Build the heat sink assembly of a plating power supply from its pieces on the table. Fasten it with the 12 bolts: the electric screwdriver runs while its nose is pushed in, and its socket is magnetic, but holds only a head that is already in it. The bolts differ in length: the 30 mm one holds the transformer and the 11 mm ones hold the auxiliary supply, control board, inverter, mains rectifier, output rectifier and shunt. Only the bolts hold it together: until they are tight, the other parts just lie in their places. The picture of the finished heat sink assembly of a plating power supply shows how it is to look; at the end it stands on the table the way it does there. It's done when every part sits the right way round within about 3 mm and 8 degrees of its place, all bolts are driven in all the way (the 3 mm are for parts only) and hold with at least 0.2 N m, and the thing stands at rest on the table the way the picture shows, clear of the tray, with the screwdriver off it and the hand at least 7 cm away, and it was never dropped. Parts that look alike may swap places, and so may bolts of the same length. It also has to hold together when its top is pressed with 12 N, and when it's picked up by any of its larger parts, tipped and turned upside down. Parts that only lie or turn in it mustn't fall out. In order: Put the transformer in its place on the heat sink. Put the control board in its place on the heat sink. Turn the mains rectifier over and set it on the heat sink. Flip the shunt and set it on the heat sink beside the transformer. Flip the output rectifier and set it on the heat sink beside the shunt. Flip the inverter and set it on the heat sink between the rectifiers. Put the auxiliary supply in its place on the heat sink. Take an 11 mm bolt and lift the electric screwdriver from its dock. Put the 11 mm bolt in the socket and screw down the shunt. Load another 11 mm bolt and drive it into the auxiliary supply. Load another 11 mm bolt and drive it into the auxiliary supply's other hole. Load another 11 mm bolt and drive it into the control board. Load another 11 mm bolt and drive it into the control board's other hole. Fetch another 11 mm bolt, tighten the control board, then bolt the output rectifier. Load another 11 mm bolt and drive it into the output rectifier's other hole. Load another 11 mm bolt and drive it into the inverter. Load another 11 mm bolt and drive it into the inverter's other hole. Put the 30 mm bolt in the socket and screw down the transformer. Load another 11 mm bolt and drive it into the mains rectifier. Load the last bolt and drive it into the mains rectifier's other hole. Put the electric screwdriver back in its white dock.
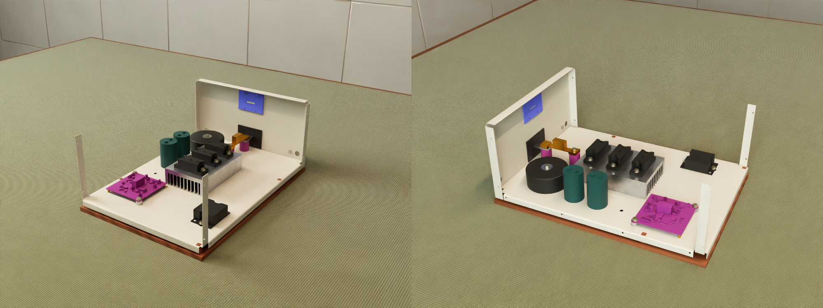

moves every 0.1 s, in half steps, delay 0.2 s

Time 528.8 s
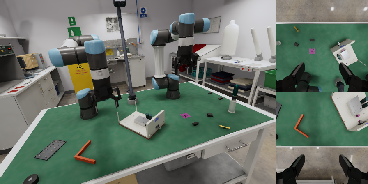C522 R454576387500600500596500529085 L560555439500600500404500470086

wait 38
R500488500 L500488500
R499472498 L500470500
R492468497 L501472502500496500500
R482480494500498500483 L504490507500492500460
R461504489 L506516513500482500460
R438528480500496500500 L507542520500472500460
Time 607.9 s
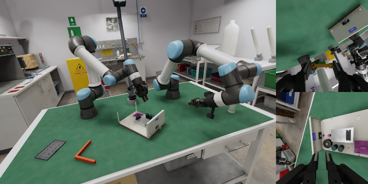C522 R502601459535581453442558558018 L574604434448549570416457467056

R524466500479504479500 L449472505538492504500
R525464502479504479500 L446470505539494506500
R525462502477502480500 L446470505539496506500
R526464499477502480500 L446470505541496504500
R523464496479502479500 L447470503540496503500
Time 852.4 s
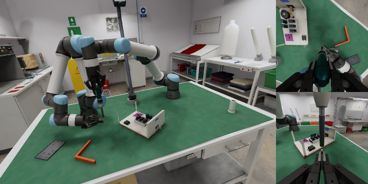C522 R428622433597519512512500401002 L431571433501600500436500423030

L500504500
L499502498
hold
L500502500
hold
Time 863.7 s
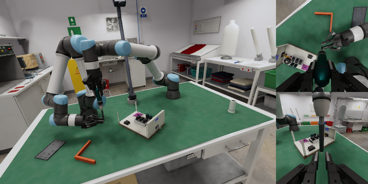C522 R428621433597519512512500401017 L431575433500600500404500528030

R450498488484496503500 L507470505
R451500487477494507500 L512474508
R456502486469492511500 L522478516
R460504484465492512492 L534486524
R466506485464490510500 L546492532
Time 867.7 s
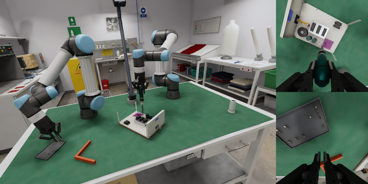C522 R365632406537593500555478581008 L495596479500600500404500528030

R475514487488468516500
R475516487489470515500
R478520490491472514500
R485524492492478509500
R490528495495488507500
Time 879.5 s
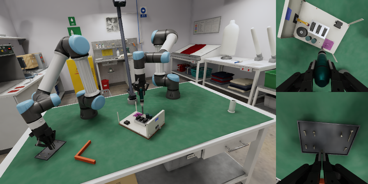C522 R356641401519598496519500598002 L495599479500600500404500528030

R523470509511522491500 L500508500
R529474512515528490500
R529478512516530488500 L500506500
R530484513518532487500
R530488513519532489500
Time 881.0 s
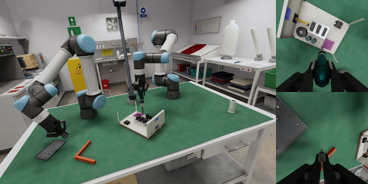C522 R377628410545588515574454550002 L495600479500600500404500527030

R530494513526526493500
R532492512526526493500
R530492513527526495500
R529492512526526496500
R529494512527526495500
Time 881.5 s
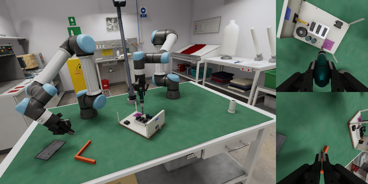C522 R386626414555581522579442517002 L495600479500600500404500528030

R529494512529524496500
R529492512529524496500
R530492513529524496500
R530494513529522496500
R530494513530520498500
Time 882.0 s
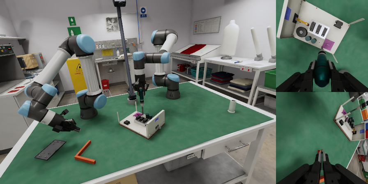C522 R394624417563573528578440481002 L495600479500600500404500528030

R530492513531520497500
R530492513533522498500
R530494511531520499500
R532494512531518499500
R530492513533518498500
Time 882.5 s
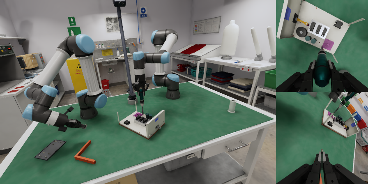C522 R402622421571562533569449449002 L495600479500600500404500528030

R532492515533518498500
R533494514533518501500
R533496514533516501500
R534496515534516500500
R536496517534516500500
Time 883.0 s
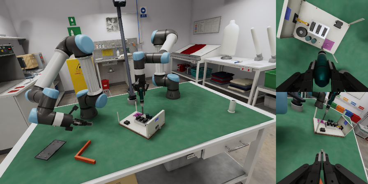C522 R411620424577551538558469425002 L495600479500600500404500528030

R537496518533514501500
R539500517528510502500
R536504517521508500500
R532506515513504499500
R523508512506502500500
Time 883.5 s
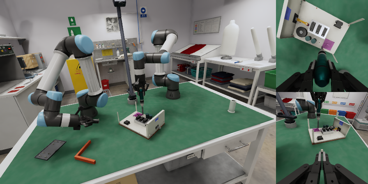C522 R422619429582540542548495412002 L495600479500600500404500528030

R516508510
R510504505
hold
hold
R500500500
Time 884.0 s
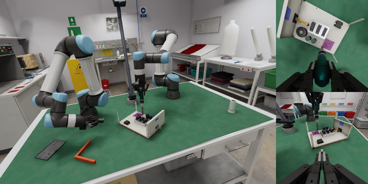C522 R428621432582537543546500411002 L495600479500600500404500528030

hold
hold
hold
hold
hold
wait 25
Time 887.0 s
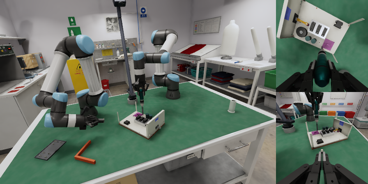C522 R428621432582537543546500411002 L495600479500600500404500528030

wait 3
L500494500
L500472500
L493454495500496500500
L481442487500490500500
L465442475500482500500
L445446461500472500500
L431452451500466500500
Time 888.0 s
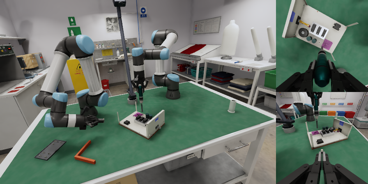C522 R428621432582537543546500411002 L493591477500600500403500524030

L428460448500464500500
L428466448500462503500
L426470448500462503500
L427470450498464501500
L428470448500464500500
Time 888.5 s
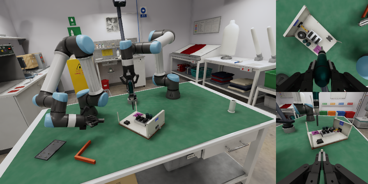C522 R428621432582537543546500411002 L476579465500600500400500492030

L428468448501462502500
L428470448500462503500
L426470448498462501500
L427472450500464500500
L428472448500464500500
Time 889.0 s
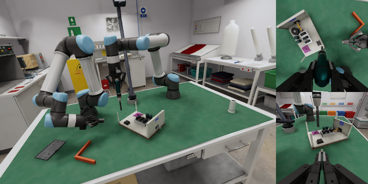C522 R428621432582537543546500411002 L455571451500600500409500458030

L430476450498464501500
L432486453498466501500
L443500459500472500500
L462514472500480500500
L481522487
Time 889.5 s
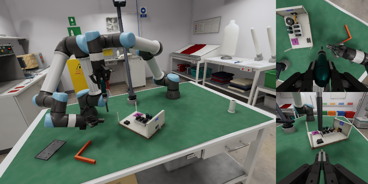C522 R428621432582537543546500411002 L436564437501600499429500430030

L492524494500496503500
L499518498
L500508500500500500500
L500502500
hold
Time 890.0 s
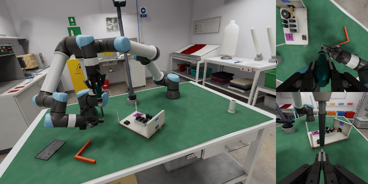C522 R428621432583537543546500411002 L431570433500600500436500423030

hold
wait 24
L500500500
L500506500
L500512500
L500512500
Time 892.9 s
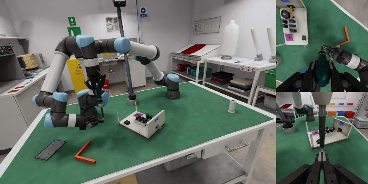C522 R428621432582537543546500411002 L431571433501600500436500423030

L500508500
L498504501
L498502501
L500500500
L502500499
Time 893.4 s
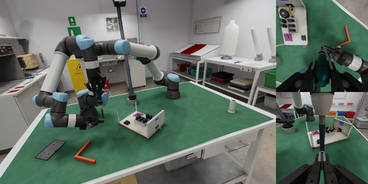C522 R428621432582537543546500411002 L430574433501600500436500423030

L502500499
L500502500
hold
hold
hold
hold
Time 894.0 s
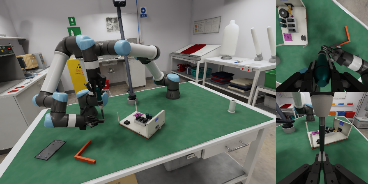C522 R428621432582537543546500411002 L430574433500600500436500423030

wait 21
L500498500
L500496500
L500498500500508500500
L500500500500520500500
L501500502500528500500
L501500502500528500500
R500498500 L501500502500528500500
L500500500500528500500
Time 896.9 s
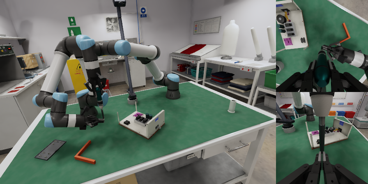C522 R428621432582537543546500411002 L431574433500600499425500434030

L500498500500520500500
L499498498
L500498500500510500500
L500500500500520500500
L501500502500526500500
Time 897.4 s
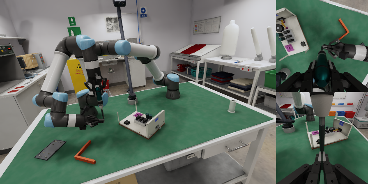C522 R428621432582537543546500411002 L431574433500600500415500448030

L500502500500528500500
L500500500500528500500
L499500498500528500500
L500500500500528500500
L500500500500528500500
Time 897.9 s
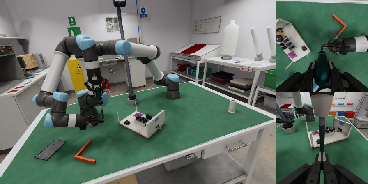C522 R428621432582537543546500411002 L431574433500600499404500471030

L500500500500528500500
L500500500500528500500
L500500500500528500500
L500500500500528500500
L500500500500528500500
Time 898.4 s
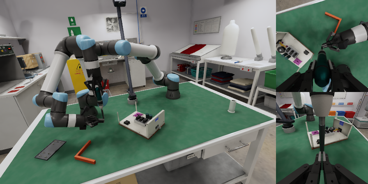C522 R428621432582537543546500411002 L431574433500600500400500498030

L500500500500528500500
L500500500500528500500
L500500500500526500500
L500500500500526500500
L500500500500528500500
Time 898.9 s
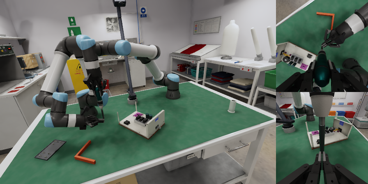C522 R428621432582537543546500411002 L431574433500600500403500525030

L500498500500520500500
hold
L500498500500496500500
L500498500500490500500
L500498500500486500500
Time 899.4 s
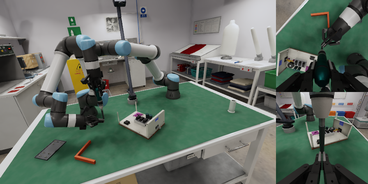C522 R428621432582537543546500411002 L431574433500600500408500540030

L500500500500484500500
L500500500500484500500
L500500500500484500500
hold
L500500500500502500500
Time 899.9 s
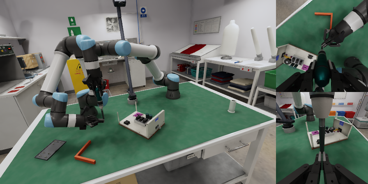C522 R428621432582537543546500411002 L431574433500600500404500527030

L500500500500506500500
hold
hold
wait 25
R500500500500500500514
R500500500500500500511
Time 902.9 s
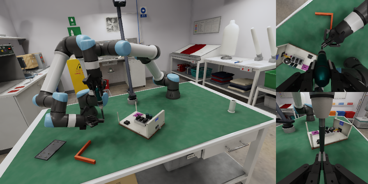C522 R428621432582537543546500411002 L431574433500600500404500527030

hold
hold
hold
hold
hold
hold
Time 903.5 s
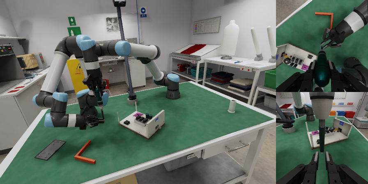C522 R428621432582537543546500411017 L431575433500600500404500527030

R497500500 L500496500
R483498493 L500486500
R466496482 L501474502
R441498475501502510500 L504468505
R420502472501504523492 L509470508
R417506477501504531500 L520476520
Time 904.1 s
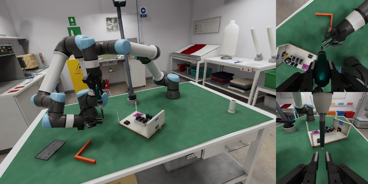C522 R424620430582537542546500411017 L431572433500600500404500527030

R420510482500506537500 L533482532
R427512486500508540500 L544490544
R433512490500508540500 L552500550
R437512491497508540500 L556506555
R437512491497510540500 L557510556
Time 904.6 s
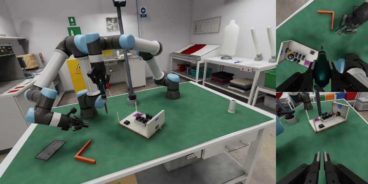C522 R403622424572559538538513409008 L438567440500600500404500527030

R438512490496510538500 L554512553
R438512490496510538500 L554514553
R438512493496512538500 L556514555
R438512493494512539500 L554516556
R438510490492512539500 L553518555
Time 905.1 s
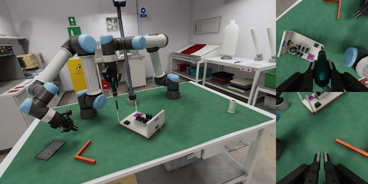C522 R385626422551581531523522405008 L453570455499600500404500527030

R438510490493514538500 L553520552
R438510493492514536500 L553524552
R437512491490514538500 L552530550
R438512490489514536500 L541532541
R437514491489516536500 L533536532
